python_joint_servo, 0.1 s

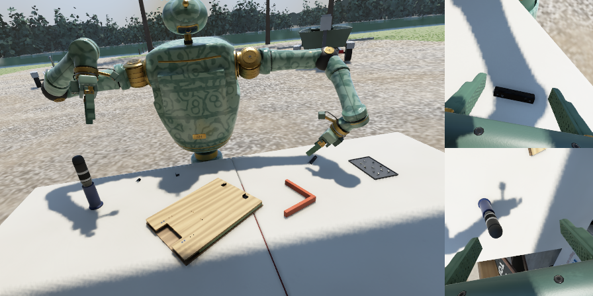R joints 87 67 -50 133 129 -129 -18, 439 -290 324, 42 0 -91, 75 56 35, 110. L joints 47 93 -74 91 152 -99 69, 245 485 60, -39 -52 -76, -80 60 0, 88. Torso joints 281. Base. Camera 1155 159 534, -90 -5 -44, -2 100 -9
right.servo_j([1.522, 1.164, -0.869, 2.315, 2.256, -2.255, -0.313])
right.gripper.move(0.110)
left.servo_j([0.821, 1.617, -1.300, 1.588, 2.660, -1.720, 1.199])
left.gripper.move(0.088)
torso.move(0.281)
base.move(0.000, 0.000, 0.000)

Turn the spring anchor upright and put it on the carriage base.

left.servo_j([0.819, 1.610, -1.302, 1.580, 2.657, -1.715, 1.194])
